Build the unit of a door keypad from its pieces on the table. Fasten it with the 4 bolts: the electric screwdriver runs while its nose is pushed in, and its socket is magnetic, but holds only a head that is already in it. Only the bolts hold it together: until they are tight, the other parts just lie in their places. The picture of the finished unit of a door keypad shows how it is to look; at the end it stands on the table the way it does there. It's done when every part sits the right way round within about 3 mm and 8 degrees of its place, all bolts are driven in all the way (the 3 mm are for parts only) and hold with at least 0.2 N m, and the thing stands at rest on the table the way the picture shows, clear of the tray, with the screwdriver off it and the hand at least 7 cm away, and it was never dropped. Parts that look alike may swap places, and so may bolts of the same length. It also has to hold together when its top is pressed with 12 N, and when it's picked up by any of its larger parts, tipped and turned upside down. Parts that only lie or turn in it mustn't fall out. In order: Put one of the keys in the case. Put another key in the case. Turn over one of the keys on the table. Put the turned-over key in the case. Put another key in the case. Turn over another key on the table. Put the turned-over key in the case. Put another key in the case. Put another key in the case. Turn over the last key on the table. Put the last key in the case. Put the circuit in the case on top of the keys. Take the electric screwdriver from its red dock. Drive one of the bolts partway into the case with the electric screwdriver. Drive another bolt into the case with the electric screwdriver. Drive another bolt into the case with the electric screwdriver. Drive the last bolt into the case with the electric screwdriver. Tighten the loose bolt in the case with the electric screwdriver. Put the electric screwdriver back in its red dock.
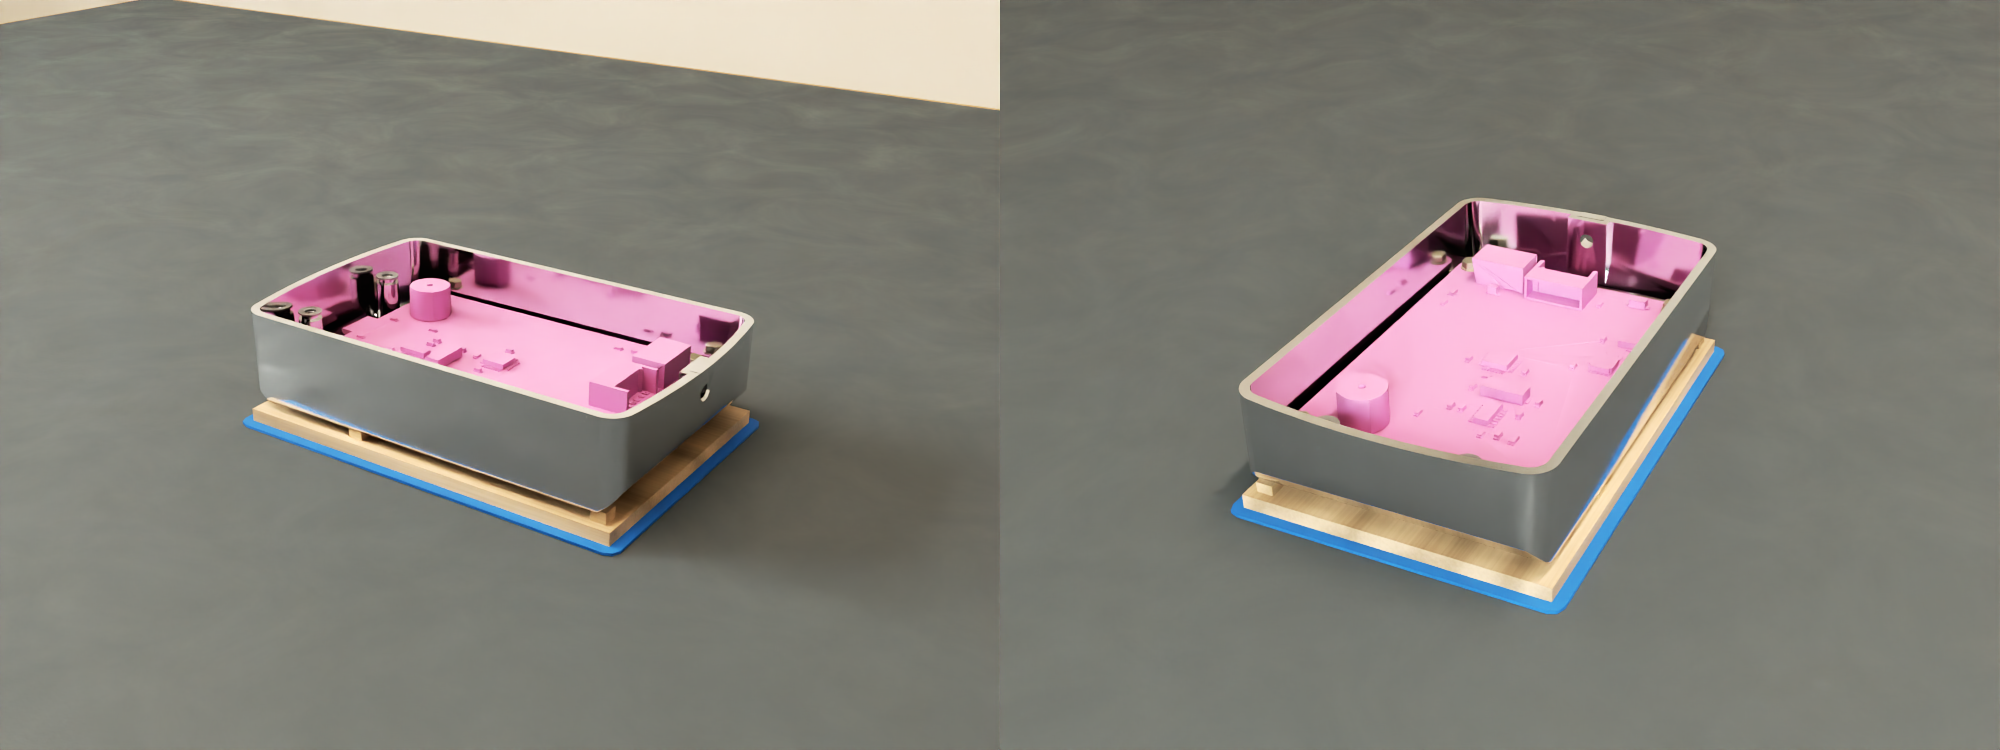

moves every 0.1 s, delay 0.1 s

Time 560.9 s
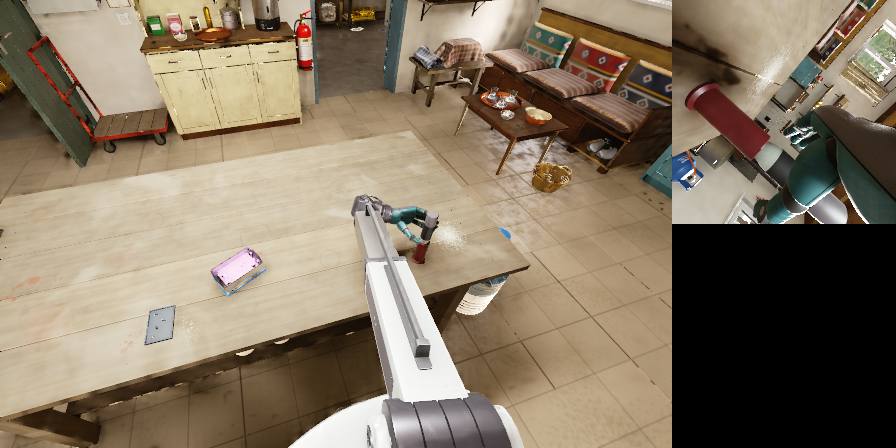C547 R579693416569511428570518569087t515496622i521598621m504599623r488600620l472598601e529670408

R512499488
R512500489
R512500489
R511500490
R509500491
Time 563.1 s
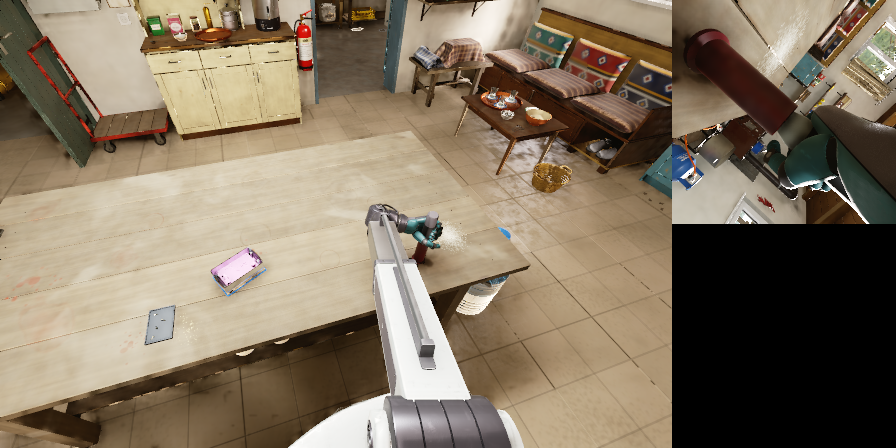C547 R589692407569511428569518570000t537556607i519535582m505530579r492528577l480531576e536670400

R501500501t498513491i500496489m500499495r500498493l503497485
R501498502t499511492i500496490m500499494r500498492l503498484
R501493503t498510493i500496490m500499493r500498491l503498483
R501485503t498511493i499496489r500498490l503498482
R501474503t497511493i499496489m501499493r500498489l503498482
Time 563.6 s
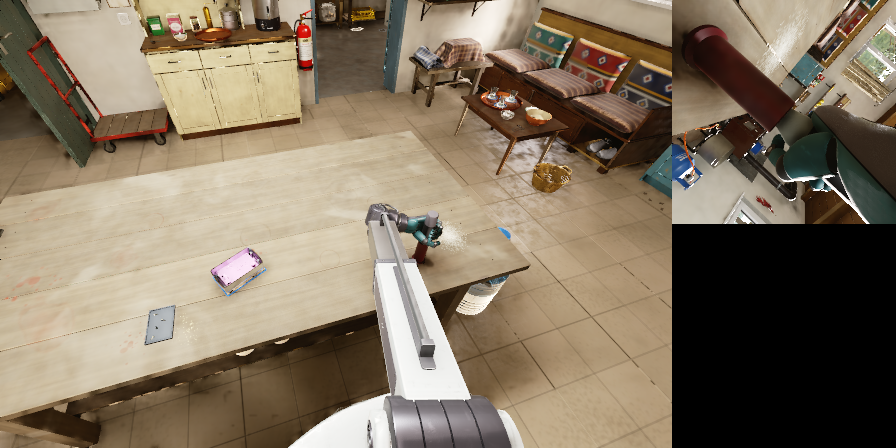C547 R589691407569510429569519570000t535562602i520534579m505530577r492527575l480531574e536669400

R500461502t498511493i499496488m501498492r500498488l503498480
R499453501t498512493i500495487r500498487l503498479
R499450500i500495486m500498492r500499486l503499478
R499454500m500499491r500499485l503499477
R499465500t498513492i500495485r500499484
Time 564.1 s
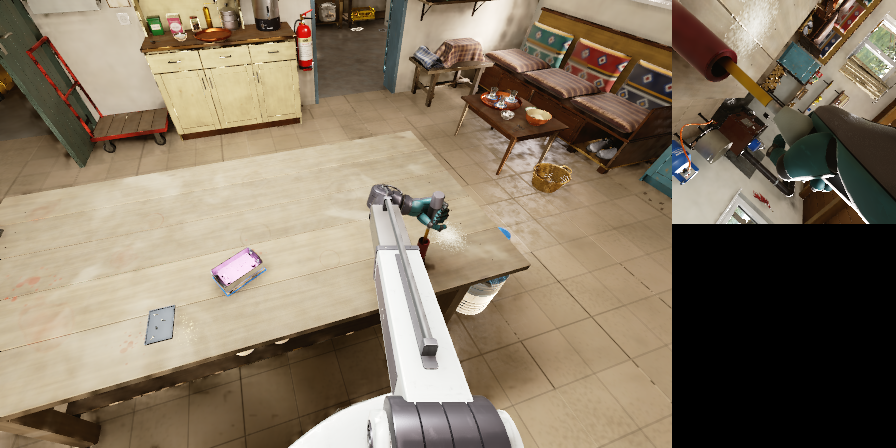C547 R588667407569511428570518569000t534562603i519534579m506529576r492527574l480530573e536648399

R500478500i500495484l503499476
R500490500t498514491m500499491r500500483
Ri500495483r500500482
R500499501t498514490i500495482m500499490r500500481l503499475
Rt498514490
Ri500495481r500501480
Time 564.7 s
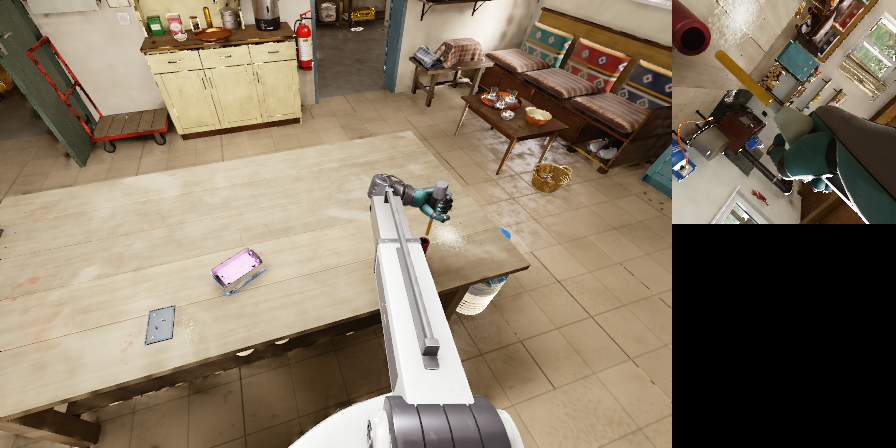C547 R588661407569510428570518569000t534564602i519533578m506529575r492526574l480530573e536643399

R500500500t498514490i500495480m500499490r500501479
Ri500496481l503499474
Rm500499489
Ri500496480r500501478l502499473
Rl502499474
Ri500496479
Ri500496478
Rm500500489r500501477
Ri500497477
Rt498513491
Ri501497476m500500488
Rr499500476
Rl503499474
Rt497513492
Ri500498476
hold
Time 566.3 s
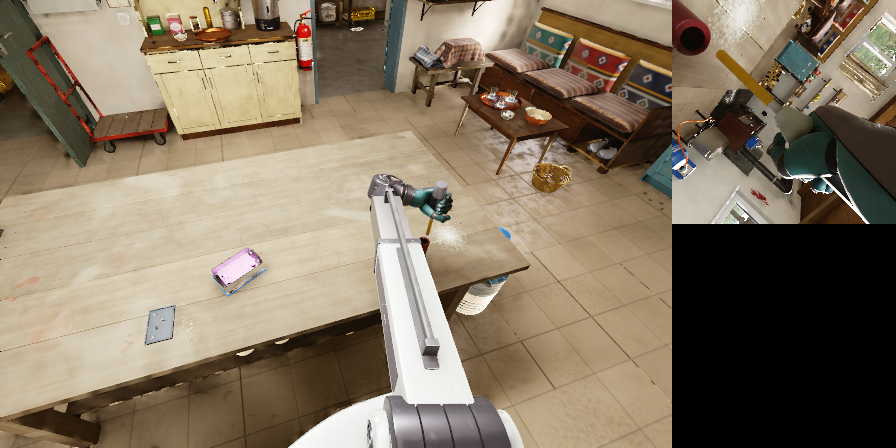C547 R588662407569510428570518569000t535565602i519533577m505529574r492525573l481529573e536643399

hold
Rr500500476
hold
Rt497513490
Rm500500487
hold
Rr500500475
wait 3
Rt498512492
Rm499501487
hold
R500498500l502499474
R500494500m500501487
R500491500t498511492
R500490500
R500492500
hold
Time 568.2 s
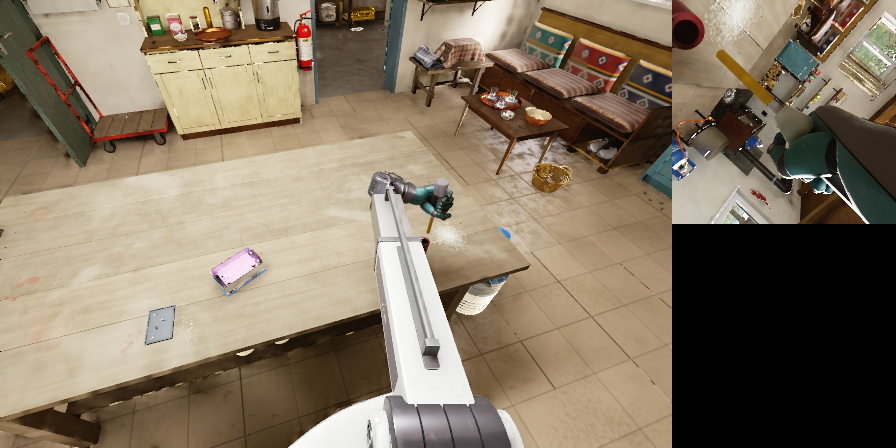C547 R588659407569510428570518569000t535565602i519533577m505529574r492525573l480529573e536641399

hold
Rt497511493
Rm500501486l502499474
Rt497511494
Rr500500474
B499505500
B497515500
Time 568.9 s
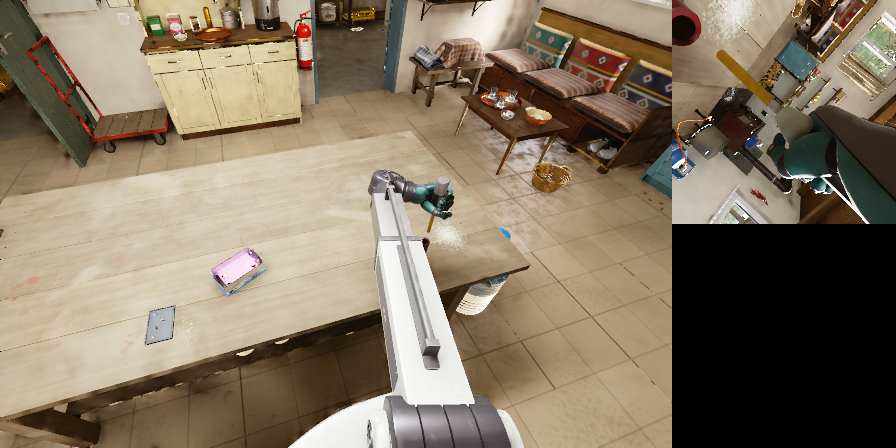C547 R588658407569510428570518569000t535564603i519533577m505529574r492525572l480529572e536640399

Rt498511492 B495525500
B494535499
B492543499
B491550499
Rm501501486 B490556499
